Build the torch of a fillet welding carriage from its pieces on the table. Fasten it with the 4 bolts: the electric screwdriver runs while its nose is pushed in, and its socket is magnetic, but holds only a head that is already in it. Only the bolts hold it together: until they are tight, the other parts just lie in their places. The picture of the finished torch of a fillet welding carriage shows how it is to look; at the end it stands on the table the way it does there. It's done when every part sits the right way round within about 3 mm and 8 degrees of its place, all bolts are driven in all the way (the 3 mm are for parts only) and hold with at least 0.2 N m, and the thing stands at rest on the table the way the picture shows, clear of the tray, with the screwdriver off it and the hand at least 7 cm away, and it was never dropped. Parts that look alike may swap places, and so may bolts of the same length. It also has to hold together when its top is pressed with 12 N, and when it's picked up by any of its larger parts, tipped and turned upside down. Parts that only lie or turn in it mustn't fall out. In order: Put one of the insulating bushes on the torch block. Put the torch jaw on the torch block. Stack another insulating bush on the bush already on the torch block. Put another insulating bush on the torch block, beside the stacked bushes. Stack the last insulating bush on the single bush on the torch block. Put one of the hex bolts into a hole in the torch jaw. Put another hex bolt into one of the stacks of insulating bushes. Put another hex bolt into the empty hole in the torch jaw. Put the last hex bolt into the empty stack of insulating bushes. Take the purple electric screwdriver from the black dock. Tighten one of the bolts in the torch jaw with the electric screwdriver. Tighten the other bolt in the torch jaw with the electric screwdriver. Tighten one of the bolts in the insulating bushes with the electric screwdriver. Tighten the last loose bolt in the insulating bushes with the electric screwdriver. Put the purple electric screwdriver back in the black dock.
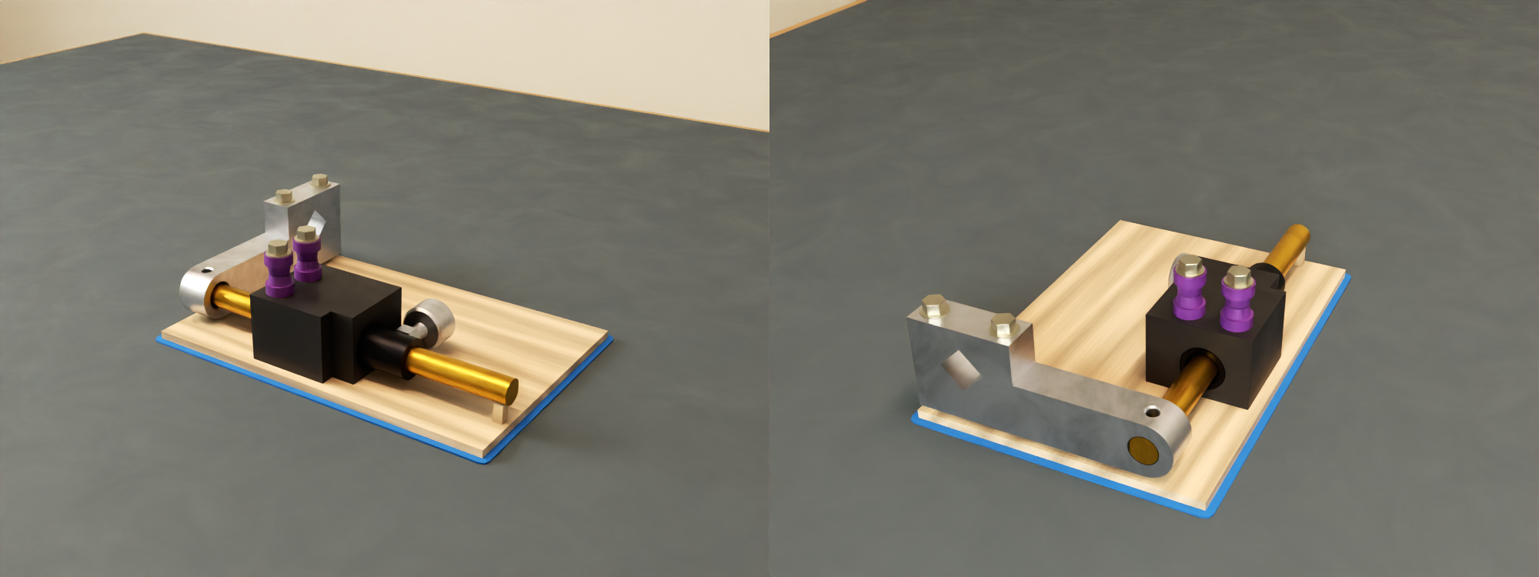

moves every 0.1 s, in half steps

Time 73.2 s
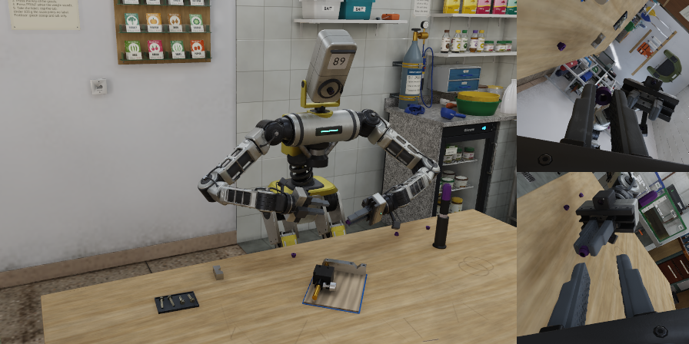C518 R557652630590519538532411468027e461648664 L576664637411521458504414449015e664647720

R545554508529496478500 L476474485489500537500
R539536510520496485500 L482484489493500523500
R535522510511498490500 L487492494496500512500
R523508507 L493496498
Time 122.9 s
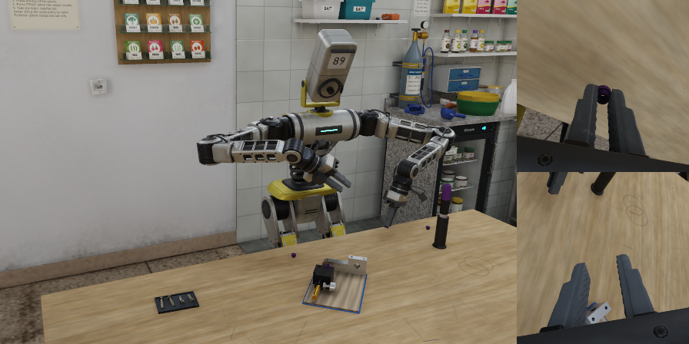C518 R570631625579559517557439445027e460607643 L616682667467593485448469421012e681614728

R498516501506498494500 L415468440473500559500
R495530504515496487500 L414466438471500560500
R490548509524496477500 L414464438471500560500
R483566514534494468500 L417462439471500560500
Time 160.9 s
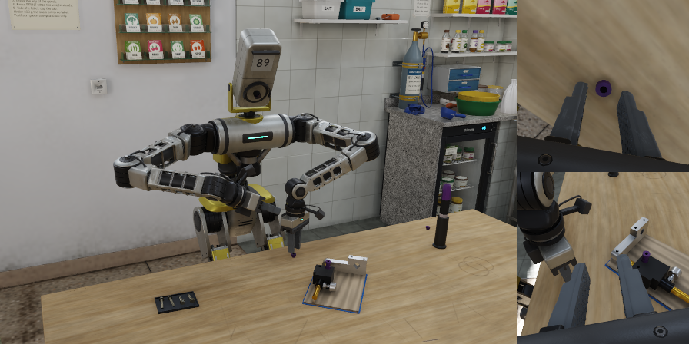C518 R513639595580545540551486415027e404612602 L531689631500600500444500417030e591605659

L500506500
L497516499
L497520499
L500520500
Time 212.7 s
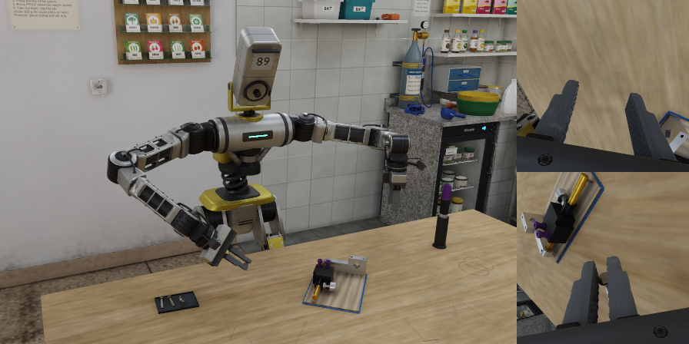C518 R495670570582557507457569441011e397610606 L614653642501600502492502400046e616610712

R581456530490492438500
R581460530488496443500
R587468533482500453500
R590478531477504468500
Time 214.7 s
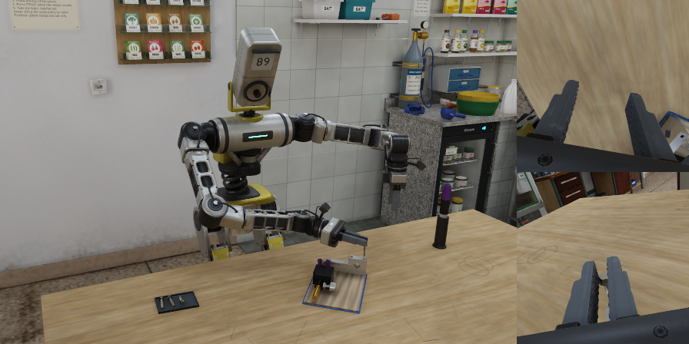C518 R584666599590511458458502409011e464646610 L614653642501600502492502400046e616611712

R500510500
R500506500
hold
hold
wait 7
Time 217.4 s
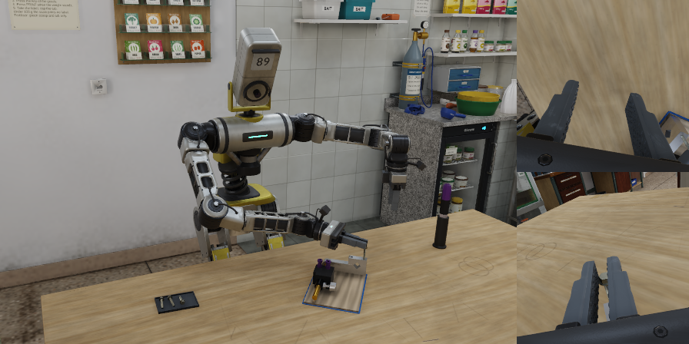C518 R584668599590512459458501409011e465647611 L614653642501600502492502400046e616611712

R500502500
R500502500
hold
hold
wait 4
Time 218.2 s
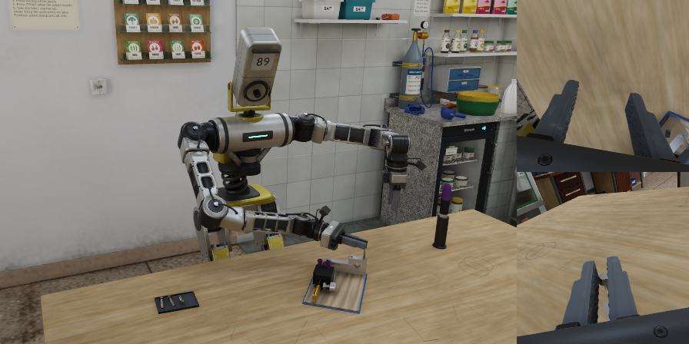C518 R584669599590512459458501409011e465648611 L614653642501600502492502400046e616611712

hold
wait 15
R500504500
R500506500
R500508500
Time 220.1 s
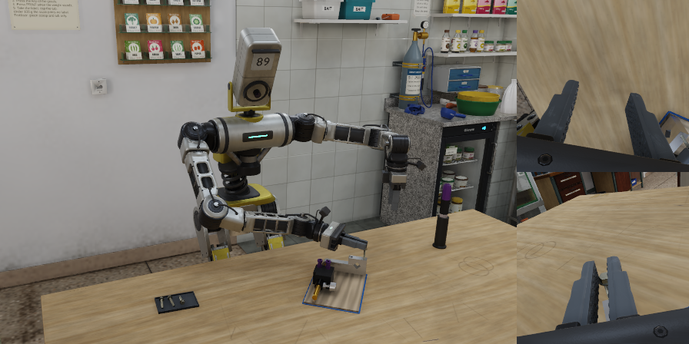C518 R584669599590512459458501409011e465648611 L614653642501600502492502400046e616611712

R500510500
R500510500499500498500
R500510500
R500510500
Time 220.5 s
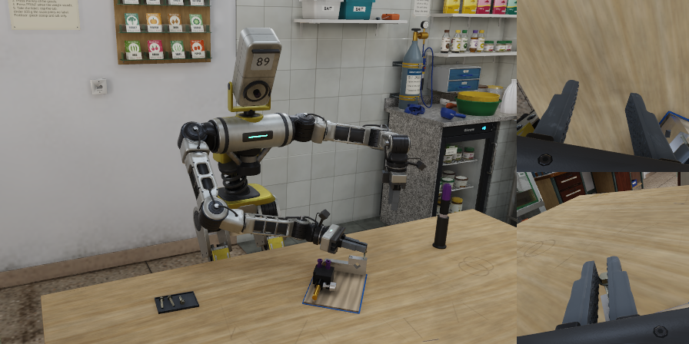C518 R584672599590511459458501409011e465649612 L614653642501600502492502400046e616611712

R499508498
R500508500
R500510500
R500510500
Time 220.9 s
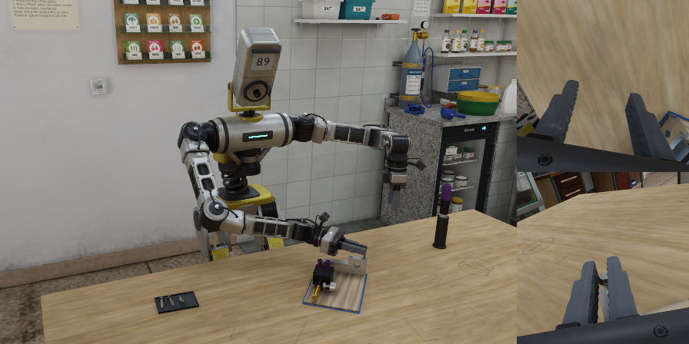C518 R584674599590511458458501409011e465650613 L614653642501600502492502400046e616611712

R500510500
R500508500
R500508500
R500506500
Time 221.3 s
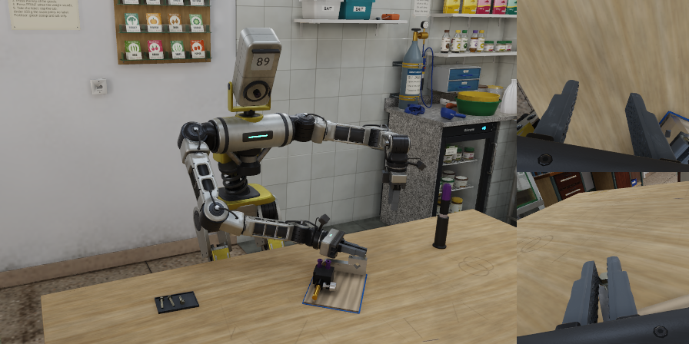C518 R584676599590511459458501409011e465651614 L614653642501600502492502400046e616611712

R500504500
hold
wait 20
R500502500500500500515
R500502500500500500508
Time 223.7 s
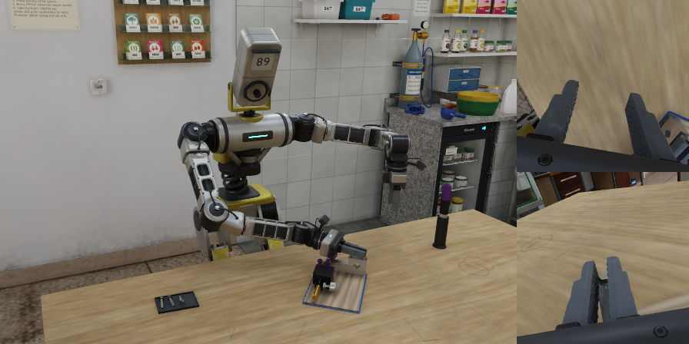C518 R584676599590511458458501409019e465652614 L614653642501600502492502400046e616611712

hold
hold
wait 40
R500498500
R498494501
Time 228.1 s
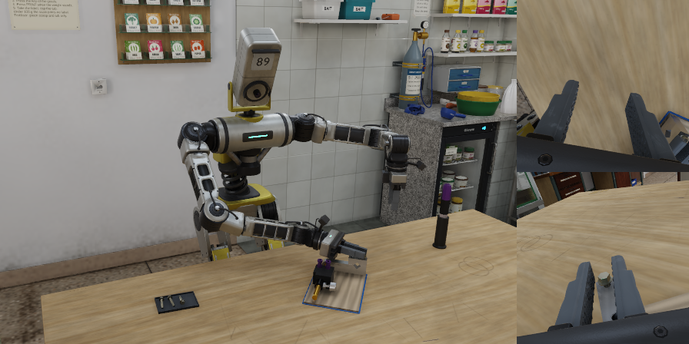C518 R584676599590511459458501409019e465652615 L614653642501600502492502400046e616611712

R494488502
R486482502
R477476501503500501500
R463476495506500506500
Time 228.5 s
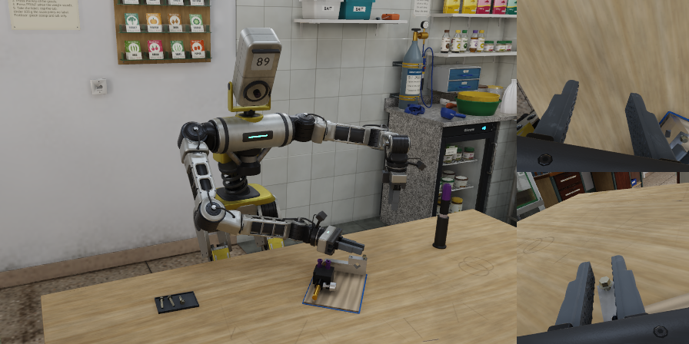C518 R581672600590511459458502409019e462650612 L614653642501600502492502400046e616611712

R448482488512502511500
R429496477520502515500
R416508469525502519500
R407512461526504521500
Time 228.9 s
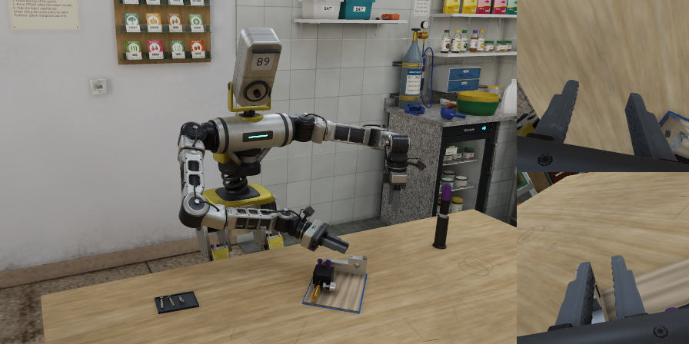C518 R566671595588527460456509411019e449642603 L614653642501600502492502400046e616611712

R405514460526506523500
R402516458528508522500
R400516457529508524500
R400516459527508525500
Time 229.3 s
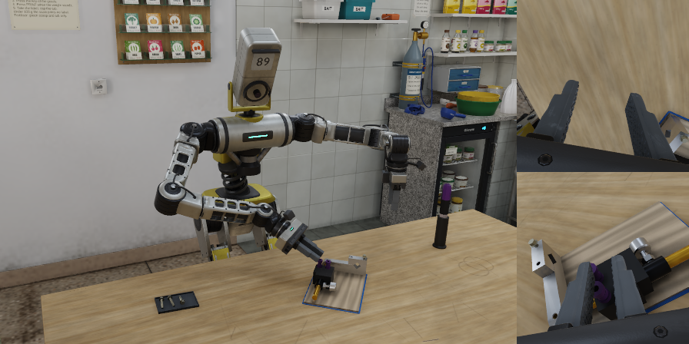C518 R547673588580546463450518415019e432628596 L614653642501600502492502400046e616611712

R401516463526508523500
R401516461527510525500
R400512459525512525500
R399510462525512525500
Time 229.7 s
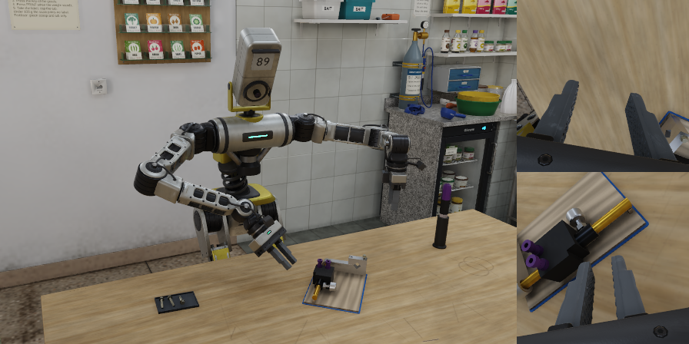C518 R523677578566569469439525425019e419613595 L614653642501600502492502400046e616611712

R399510462525512525500
R398510460523514526500
R398510458521514527500
R398510460521514527500
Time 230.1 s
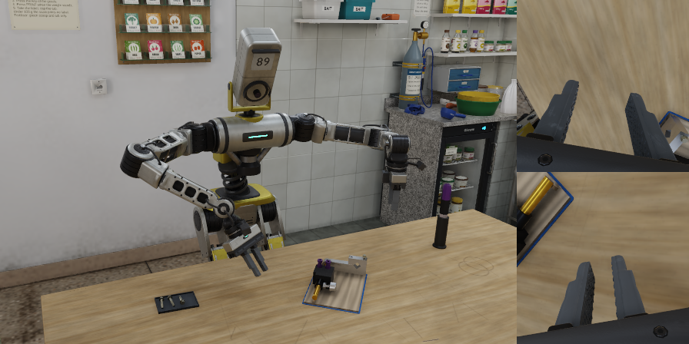C518 R501679570549584477428525436019e410601597 L614653642501600502492502400046e616611712

R397510462521516527500e473476513
R398512464519516527500 Le500502500
R400514464519516527500e486490509
R398514464519516527500 L498502501501500502500
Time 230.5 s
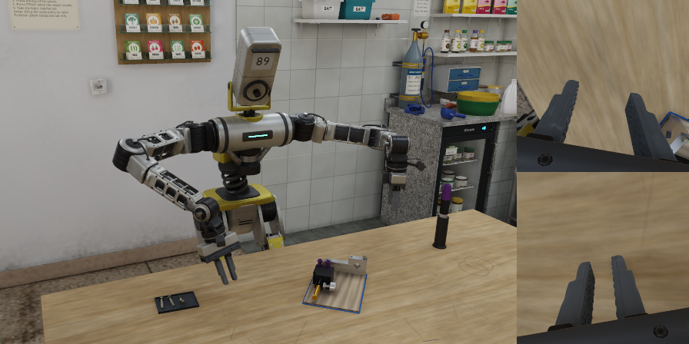C518 R478682563529595487416518448019e405598600 L614654642501600502492502400046e615611712

R399506462516516529500
R398512466516516529500e495510504
R407512467513516527500 L502500499e499504498
R424514474511512522500e503508497
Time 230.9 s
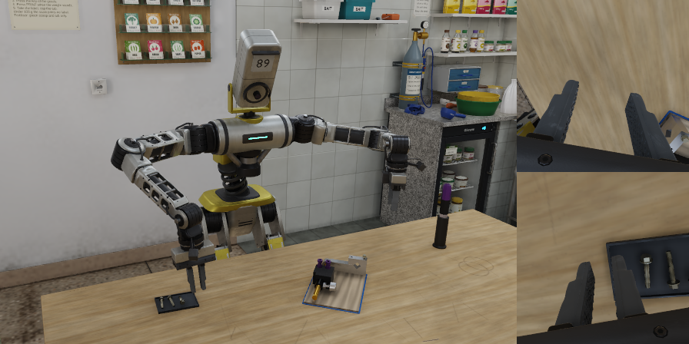C518 R456684555508600497408506461019e404598601 L614653642500600502492502400046e615612712

R448516481507508515500
R467524490503506509500
R487520494500502506500
R495516497
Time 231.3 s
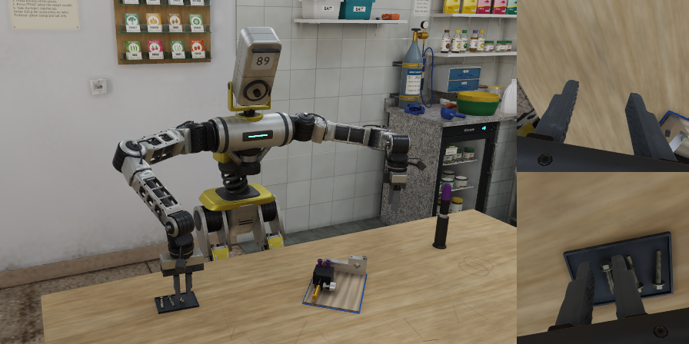C518 R449687552501600500406501465019e405601600 L614653642500600502492502400046e615611712

R499510498
hold
hold
hold
R500500500
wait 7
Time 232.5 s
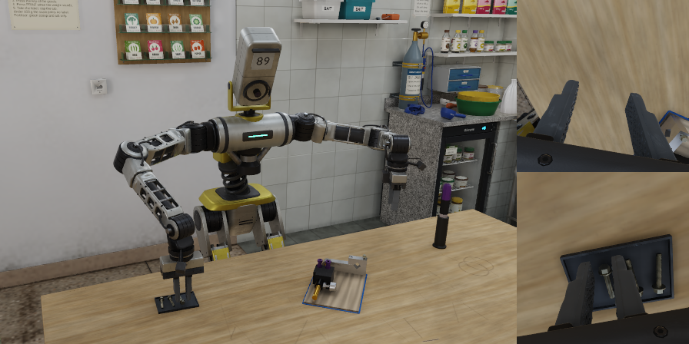C518 R448689552500600500407499465019e406601600 L614653642500600502492502400046e615611712

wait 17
R500504500
R501510502
R501516502
R500520500
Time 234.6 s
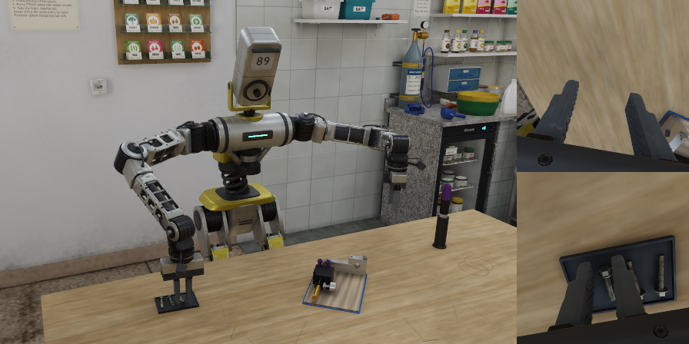C518 R448691552500600500407499464019e406602600 L614653642500600502492502400046e615611712

R500516500
R500510500
hold
R500502500
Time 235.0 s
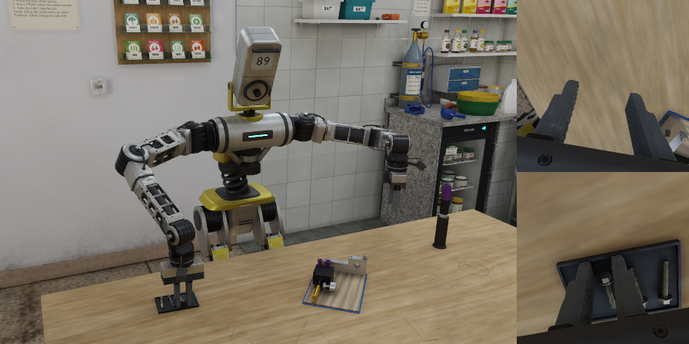C518 R448694552499600500407499465019e407603599 L614653642500600502492502400046e615611712

R500500500500500500482
hold
R500500500
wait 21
R500496500
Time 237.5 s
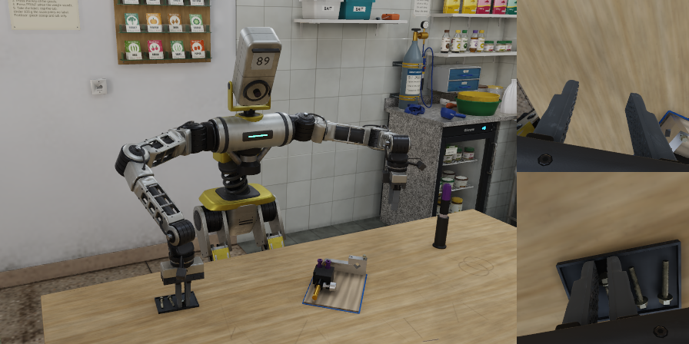C518 R449694552500600500407499465011e407603599 L614653642500600502492502400046e615611712

R500488500
R507478502499500498500
R515470506495500497500
R531464511488500496500
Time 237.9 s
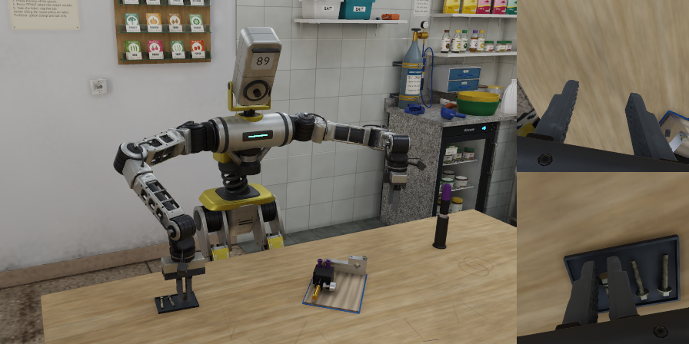C518 R449691553500600499407500464011e405601600 L614653642500600502492502400046e615611712

R552462517482500491500e486478509
R573468522475500487500
R589476528470498485500
R597482533465498484500
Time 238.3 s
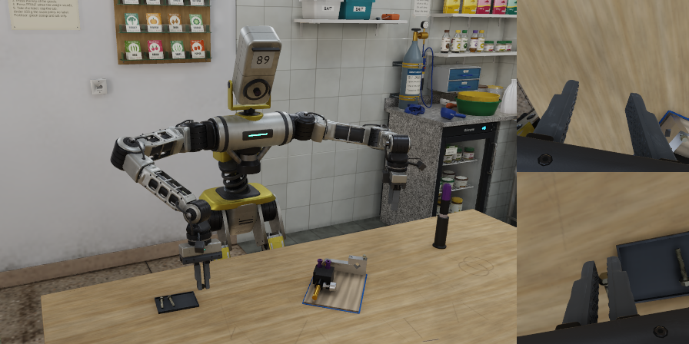C518 R465683558509598480407501464011e403598601 L614653642500600502492502400046e615610712

R602480534465498482500e523498486
R604478535465498482500 Le500504500
R604476533465498482500e549510476
R601476532463498485500
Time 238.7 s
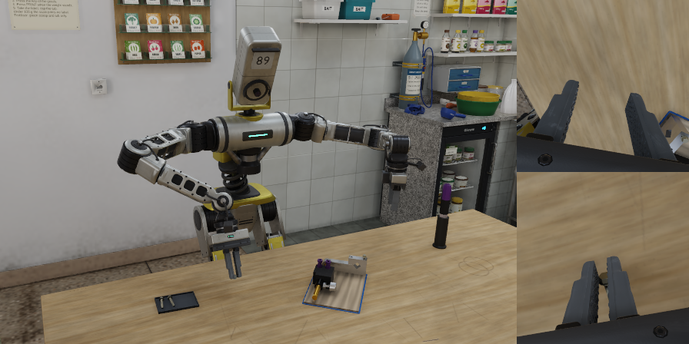C518 R487678565521587455408503462011e411599597 L614653642500600502492502400046e615611712

R599472533463498485500
R598476535463500483500
R597476533463500483500
R600474535463498483500
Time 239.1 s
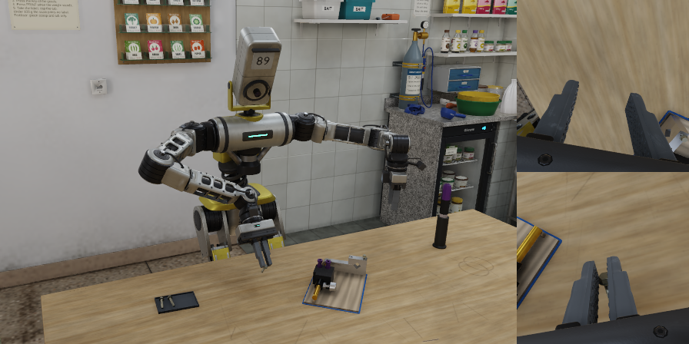C518 R509672573531568433408503460011e428606592 L614653642500600502492502400046e615611712

R604470533463498483500e611530493
R604470533463498485500
R602472534463500485500
R599472537465500484500
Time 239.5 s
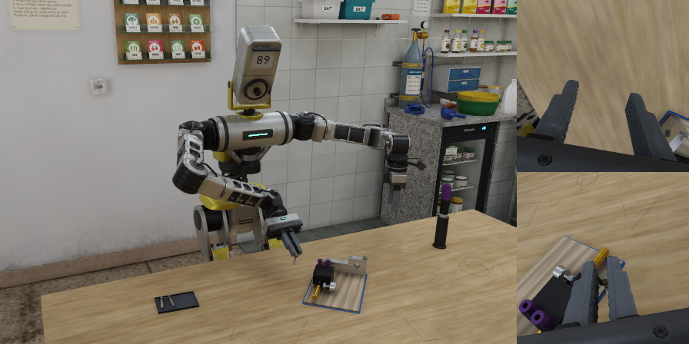C518 R529667579538546420409502458011e453613592 L614653642500600502492502400046e615610712

R595470540465498484500
R583478536468498487500e596524536
R568492528473500490500
R548502518480500492500
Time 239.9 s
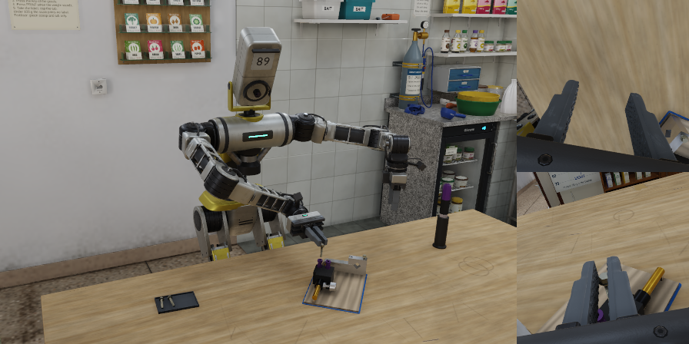C518 R550662588542518411409502458011e474619600 L614653642500600502492502400046e615611712

R529512512488498496500
R515516506495498497500
R503514501
R500508500500500500500
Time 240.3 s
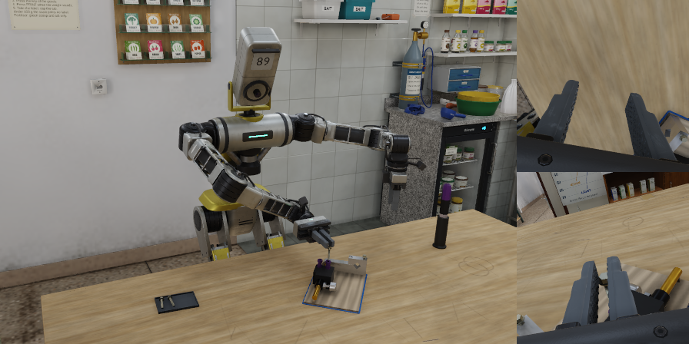C518 R554664589543512410410502457011e478623603 L614653642500600502492502400046e615611712

hold
hold
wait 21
R500502500
R501504502498500501500
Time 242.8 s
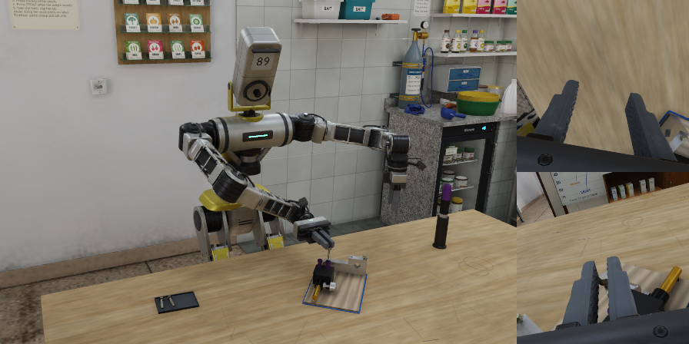C518 R554665589542512410410501457011e478623603 L614653642500600502492502400046e615611712

R501504502
R501504502498500501500
R500506500
hold
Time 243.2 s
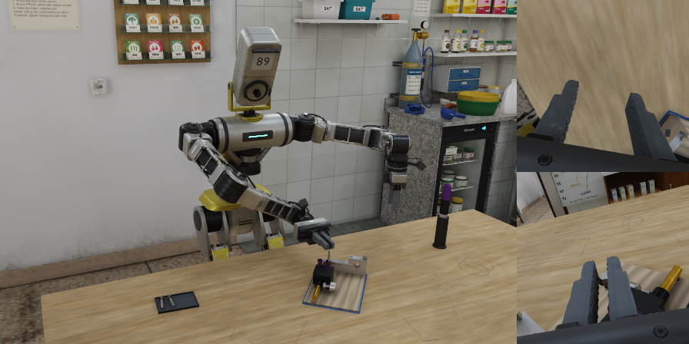C518 R555666589542511410410501457011e479624604 L614653642500600502492502400046e615611712

hold
hold
hold
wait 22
R497502499
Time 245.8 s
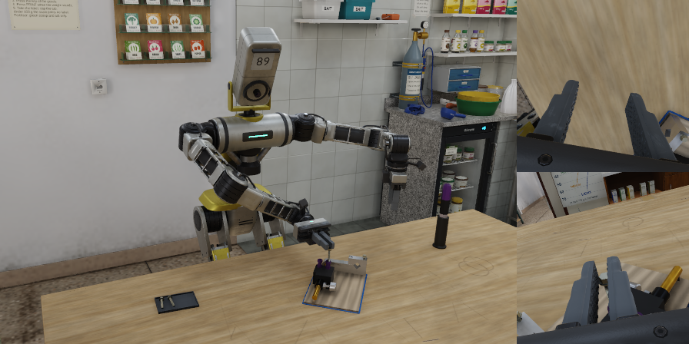C518 R554666589542511410410501457011e479624604 L614653642500600502492502400046e615611712

hold
R499498498501500502500
R499496498501500502500
hold
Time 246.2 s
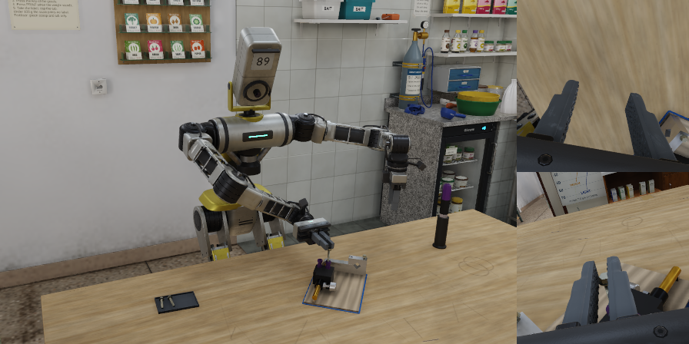C518 R554666589542512410410500457011e479623604 L614653642500600502492502400046e615611712

R500502500
R500504500
R501506502
R501510502
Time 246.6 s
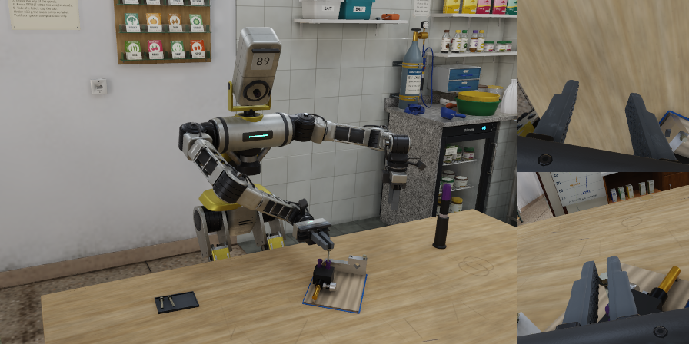C518 R554666589542511410409500457011e479624604 L614653642500600502492502400046e615611712

R501514502
R500518500
R499502498503500501500
hold
